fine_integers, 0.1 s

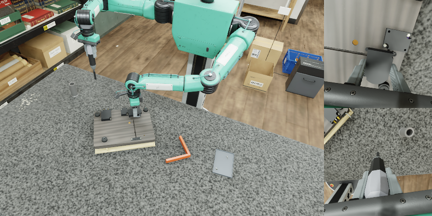R 476 -505 1062, 0 0 -100, 9 -100 0, 32. L 575 -184 847, -1 1 -100, -81 -59 0, 49. Base. Camera 1359 272 1751, -67 -25 -69, -40 91 6
47623,-50542,106226,-31357,-1364,-80,3234,57495,-18392,84740,-27961,14291,162,4889,0,0,0

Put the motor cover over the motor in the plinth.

47621,-50517,106358,-31361,-1363,-82,2212,57570,-18388,84524,-27908,14419,-8,4402,0,13,0
